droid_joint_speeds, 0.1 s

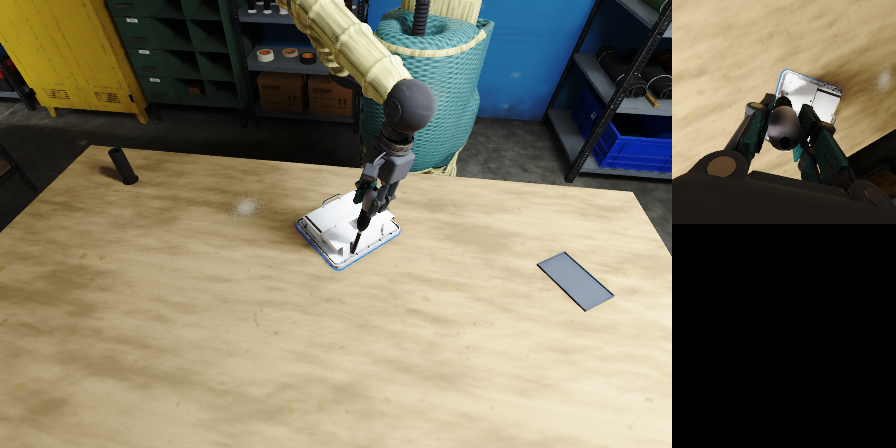R joints 136 2 60 87 -49 -82 88, 686 160 211, 8 -20 -98, -38 -91 16, 32. Torso joints 394. Base. Camera 1216 382 750, -59 -34 -73, -50 87 -1

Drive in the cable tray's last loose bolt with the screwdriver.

[-0.04, 0.15, 0.02, 0.03, 0.07, 0.07, -0.08, 0.80, 0.000, 0.000, 0.000, 0.00]
